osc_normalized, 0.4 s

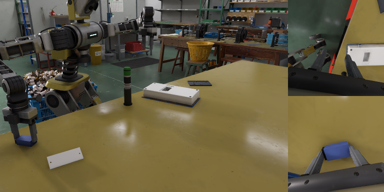R 115 -586 26, 1 -1 -100, 100 5 1, 68. L 364 225 252, -1 -2 -100, 89 -45 0, 50. Base. Camera 768 -1191 490, -27 89 -36, 96 29 0

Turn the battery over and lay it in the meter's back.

[0.003, -0.001, 0.272, 0.022, -0.058, 0.040, -0.05, 0.016, -0.161, 0.038, -0.402, 0.244, -0.186, 0.06, 0.000, 0.000, 0.000]
